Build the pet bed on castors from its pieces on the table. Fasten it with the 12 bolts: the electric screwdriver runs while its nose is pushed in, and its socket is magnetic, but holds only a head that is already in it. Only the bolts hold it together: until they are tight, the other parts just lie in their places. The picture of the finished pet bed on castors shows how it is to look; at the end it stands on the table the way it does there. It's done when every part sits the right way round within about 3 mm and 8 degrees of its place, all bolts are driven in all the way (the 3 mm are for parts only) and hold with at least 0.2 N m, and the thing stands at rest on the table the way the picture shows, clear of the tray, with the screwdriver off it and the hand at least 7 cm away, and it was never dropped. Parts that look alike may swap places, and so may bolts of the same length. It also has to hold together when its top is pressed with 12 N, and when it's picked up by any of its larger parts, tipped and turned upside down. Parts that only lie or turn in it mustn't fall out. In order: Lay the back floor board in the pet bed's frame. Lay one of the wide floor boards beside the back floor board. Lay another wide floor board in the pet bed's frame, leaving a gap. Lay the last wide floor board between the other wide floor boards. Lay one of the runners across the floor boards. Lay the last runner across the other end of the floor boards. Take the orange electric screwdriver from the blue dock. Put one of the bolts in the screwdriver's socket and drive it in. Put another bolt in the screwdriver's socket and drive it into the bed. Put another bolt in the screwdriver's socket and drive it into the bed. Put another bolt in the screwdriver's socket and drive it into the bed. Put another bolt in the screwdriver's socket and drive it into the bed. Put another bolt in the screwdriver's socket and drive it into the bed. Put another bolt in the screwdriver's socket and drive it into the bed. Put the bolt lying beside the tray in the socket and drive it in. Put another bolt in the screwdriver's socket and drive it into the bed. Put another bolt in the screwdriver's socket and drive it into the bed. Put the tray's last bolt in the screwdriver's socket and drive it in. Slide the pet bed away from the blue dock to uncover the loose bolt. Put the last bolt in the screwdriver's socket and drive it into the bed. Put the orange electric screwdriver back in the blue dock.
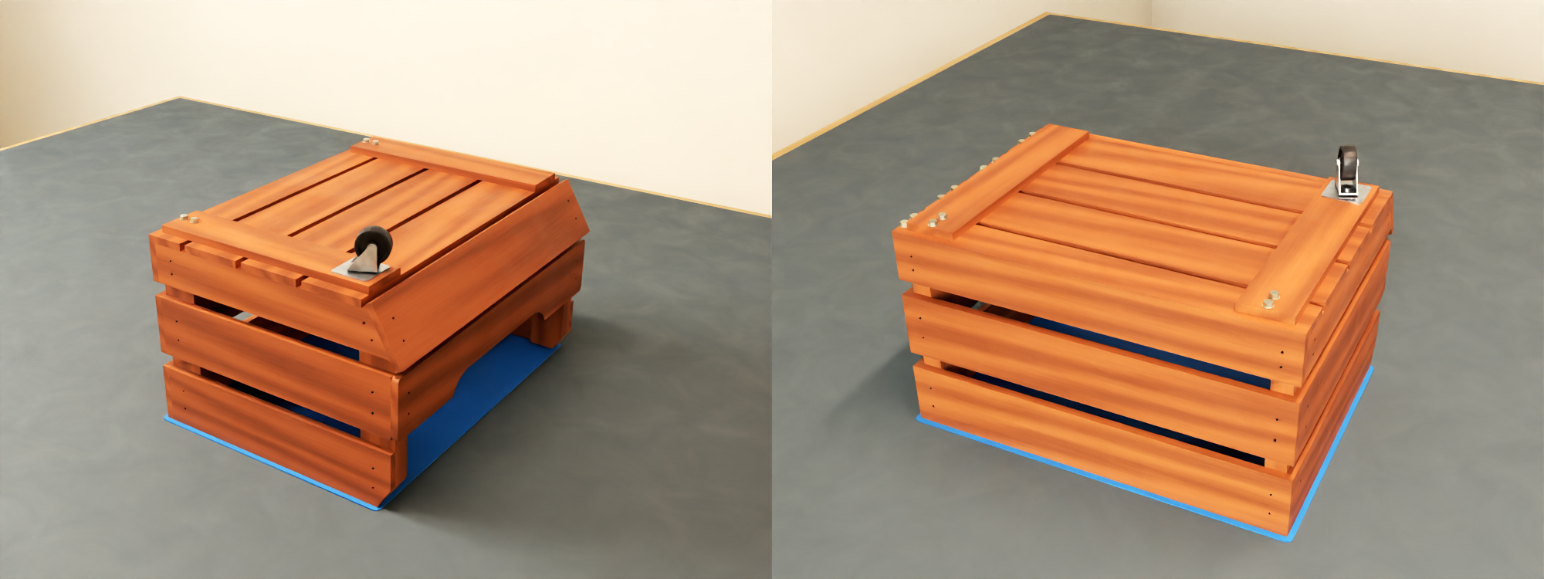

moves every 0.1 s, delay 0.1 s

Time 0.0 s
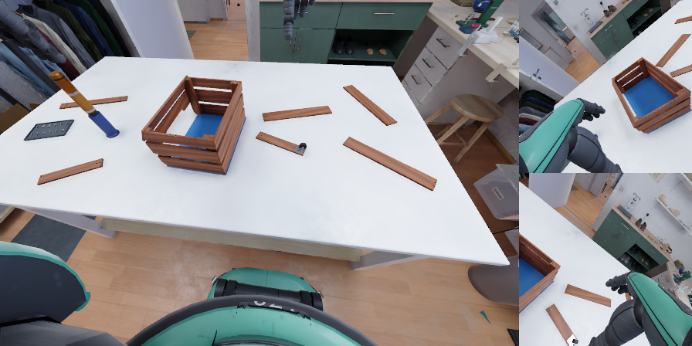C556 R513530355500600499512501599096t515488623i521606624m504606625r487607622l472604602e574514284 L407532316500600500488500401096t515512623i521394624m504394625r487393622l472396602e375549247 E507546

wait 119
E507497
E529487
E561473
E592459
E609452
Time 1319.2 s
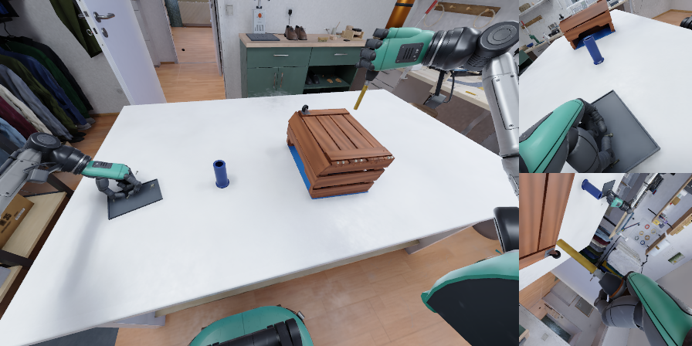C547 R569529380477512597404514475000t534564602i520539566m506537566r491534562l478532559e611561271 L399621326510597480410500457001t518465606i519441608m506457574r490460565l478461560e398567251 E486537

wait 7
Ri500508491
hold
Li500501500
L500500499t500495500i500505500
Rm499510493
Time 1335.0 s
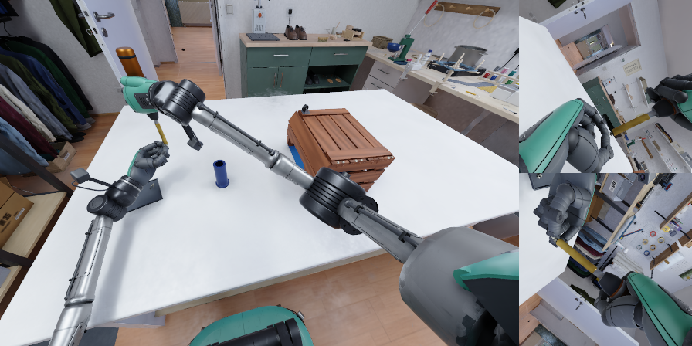C547 R431553363477512597404515475000t534564602i520539566m506537566r491534562l478532559e537570294 L435587349585475547548496412000t518460606i519448608m506455563r490457556l478459551e427603223 E486537

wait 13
Rm500510493
hold
hold
hold
Ri500508491 L500498500
hold
L500498499
hold
hold
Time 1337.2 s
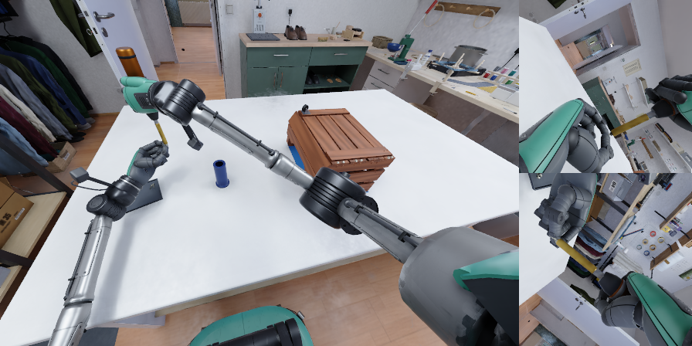C547 R431553363477512597404515475000t534564602i520539566m506537566r491534562l478532559e537570294 L435586349585475547548496412000t518460606i519448608m506455563r490457556l478459551e427603223 E486537

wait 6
L501499500
hold
L501498500
L500498499
hold
hold
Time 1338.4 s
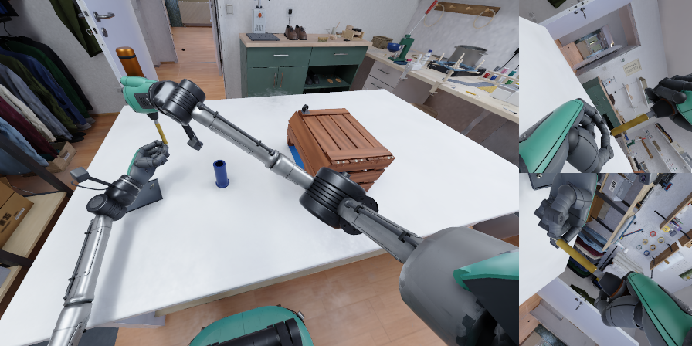C547 R431552363477512597404515475000t534564602i520539566m506537566r491534562l478532559e537570294 L435586349585475547548496412000t518460606i519448608m506455563r490457556l478459551e427603223 E486537

hold
Rr500510492 Lt500495497
hold
hold
Rr499510493
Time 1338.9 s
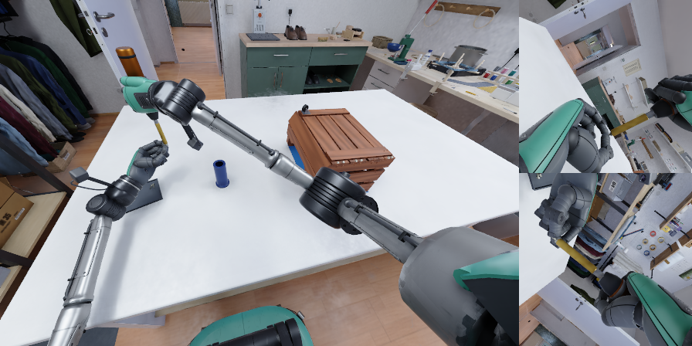C547 R431553363477512597404515475000t534564602i520539566m506537566r491534562l478532559e537570294 L435586349585475547548496412000t517460606i519448608m506455563r490457556l478459551e427603223 E486537

hold
hold
Lt501495497
Rr498510493
L500498500
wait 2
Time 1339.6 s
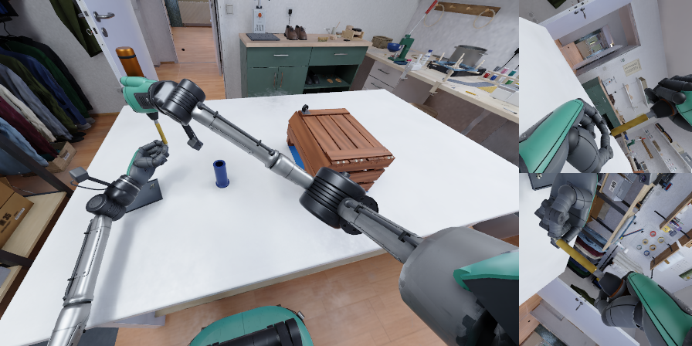C547 R431552363477512597404515475000t534564602i520539566m506537566r490534562l478532559e537570294 L435586349585475547548496412000t517460606i519448608m506455563r490457556l478459551e427603223 E486537

Ri501507490
Rm499510493
hold
hold
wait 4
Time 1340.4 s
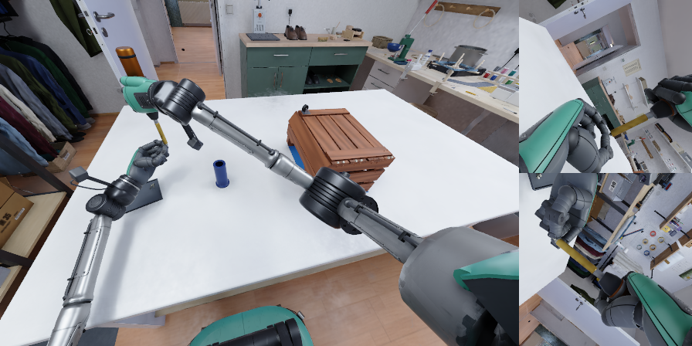C547 R431552363477512597404515475000t534564602i520539566m505537566r490534562l478532559e537570294 L435586349585475547548496412000t517460606i519448608m506455563r490457556l478459551e427603223 E486537

Rm500510493r499510492 L501498499
hold
hold
Ri500508491 L500498499
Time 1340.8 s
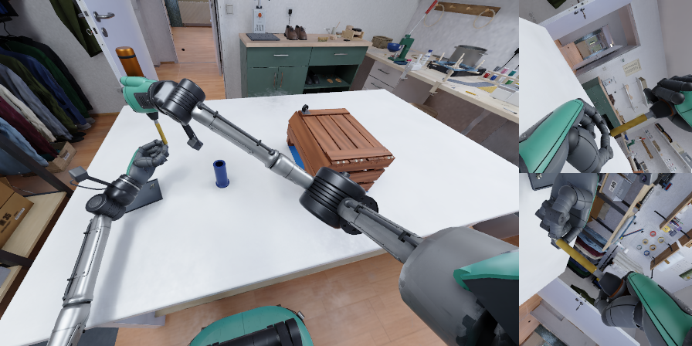C547 R431552363477512597404515475000t534564602i520539566m505537566r491534562l478532559e537570294 L435585349585475547548496412000t517460606i519448608m506455563r490457556l478459551e427603223 E486537

hold
hold
hold
Rr499510493
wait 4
Ri501508491 Lt501494497i501506496
Rl500509489 L500498499t502489494i502510493m500500501r500501501l501500501
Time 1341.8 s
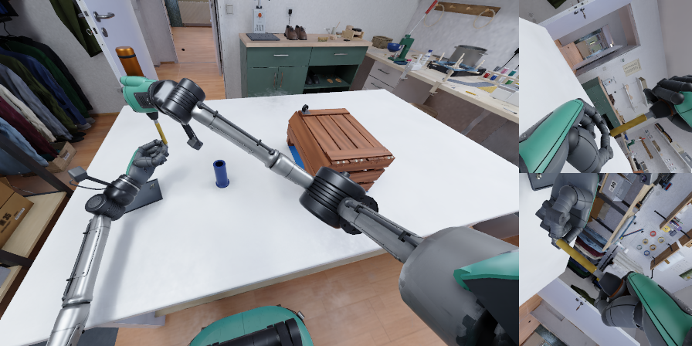C547 R431552363477512596404515475000t534564602i520539566m505537566r491534562l478532559e537570294 L435585348585475547548496412000t517460606i519448608m506455563r490457556l478459551e427603223 E486537

L500496499500500501500t503483489i504516488
L500495499499500501500t503483488r500501500l501500500
L501494499499500501500t503482488i504517487r500499499
L501494499m500499499
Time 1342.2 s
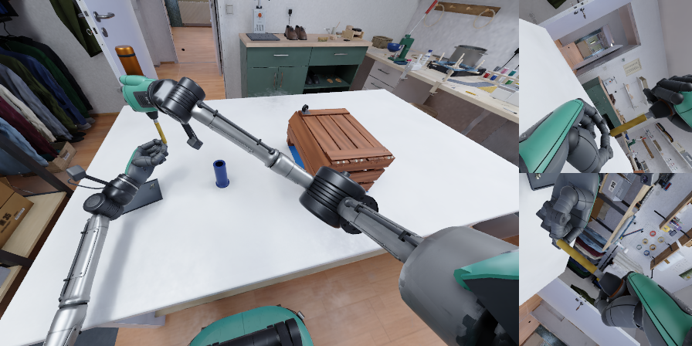C547 R431552363477513596404514475000t534564602i520539566m505537566r491534562l478532559e537570294 L435584348585476547548495412000t517460606i519448608m506456564r490458557l479459552e425603222 E486537

L500494499500500501500l500499499
L500495499
L500495500
Rm500510493 Lt504483489
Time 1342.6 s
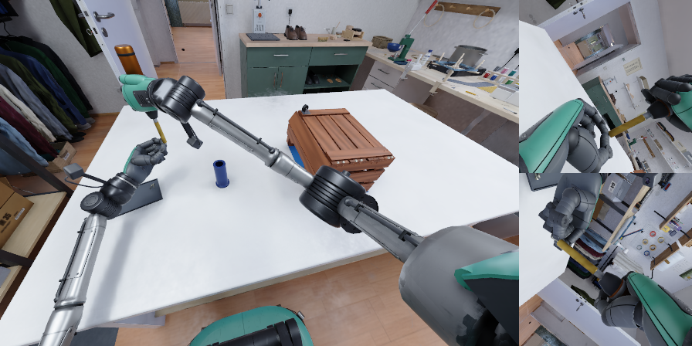C547 R431552363477513596404515475000t534564602i520539566m505537566r491534562l478532559e537570294 L435583348585477547548496412000t517459606i519448608m506455563r490457556l478458551e424602222 E486537

L501497499t504484489
hold
Lt503485490i503515489
hold
